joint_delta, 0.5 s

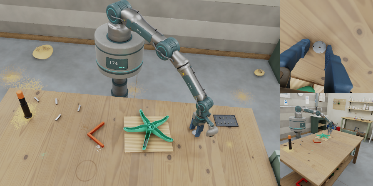R joints -49 93 37 -3 45 115, 524 552 13, 9 4 -100, 90 43 9, 48. Torso joints 368. Base. Camera 1497 188 1283, -71 -1 -70, -7 100 6

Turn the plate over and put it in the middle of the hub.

R499501498499501501489
